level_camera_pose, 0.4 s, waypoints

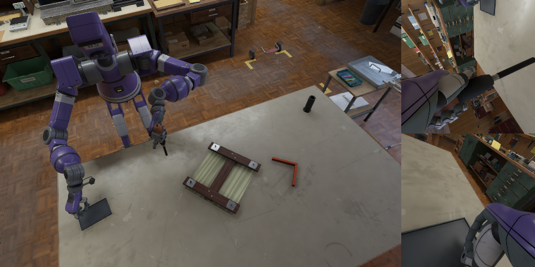R -614 1094 388, 9 100 -4, -33 0 -94, 0, tips 18 39 106, 20 52 107, 6 45 64, -10 43 57. L -178 805 575, 68 33 -65, 71 -9 70, 0, tips 65 -96 79, 21 -30 71, 5 -26 63, -11 -25 56. Base. Camera 1119, -4 79 61, 100 5 0
R346773347509600496467500406000t500500500i500500500m500500500r500500500 L455701394568533435571491570000t500500500i500500500m500500500r500500500 B500500500

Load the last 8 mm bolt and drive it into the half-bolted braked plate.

Rt500503499i500497498r500499500 Lt499500501i500500498m500497497r500497496
